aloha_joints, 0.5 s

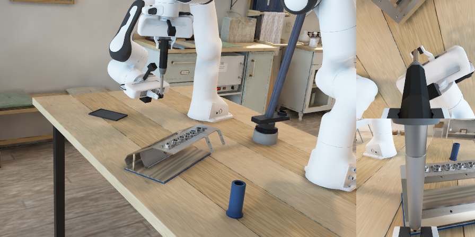R joints -41 16 38 146 64 77 24, 415 -194 176, -25 95 -21, 97 26 0, 9. L joints 19 22 46 91 -15 74 -42, 413 -183 371, -1 -1 -100, 95 -32 -1, 28. Camera 1229 1119 595, -54 -78 -31, -83 55 8
[0.324, 0.379, 0.797, 1.585, -0.266, 1.287, -0.735, 0.35, -0.722, 0.279, 0.667, 2.544, 1.110, 1.352, 0.420, 0.12]

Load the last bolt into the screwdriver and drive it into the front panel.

[0.292, 0.335, 0.806, 1.608, -0.235, 1.298, -0.761, 0.00, -0.741, 0.266, 0.640, 2.526, 1.064, 1.376, 0.438, 0.62]
